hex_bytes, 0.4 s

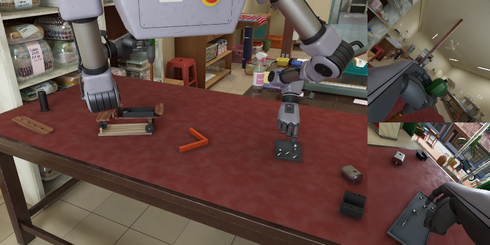R 410 579 1071, -1 100 3, -23 3 -97, 4, tips 16 41 105, 23 75 125, 5 45 63, -12 43 55, -28 40 51. L -137 232 1229, 100 4 -8, -8 22 -97, 25, tips 15 -25 125, 22 -65 126, 5 -65 125, -12 -65 121, -31 -59 109. Base. Camera 1391, 0 43 90, 100 1 0

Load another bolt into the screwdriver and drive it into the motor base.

8718318297C281A808F5D800800800800800800800800800800800800800800800800800800800800800E58800800800800800800800800800800800800800800800800800800
